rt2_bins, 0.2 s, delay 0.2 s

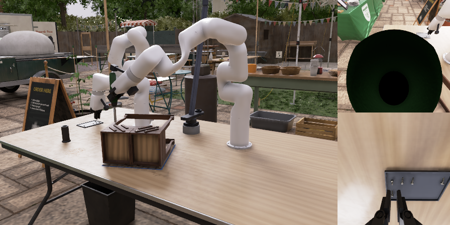R 156 -645 54, -1 -19 -98, 100 -7 0, 12. L 532 -53 301, 4 -78 -63, -100 -5 0, 29. Camera 1466 958 544, -77 -59 -23, -60 80 -3

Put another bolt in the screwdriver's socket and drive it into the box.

0 128 128 128 128 128 128 222 127 128 125 128 128 128 255
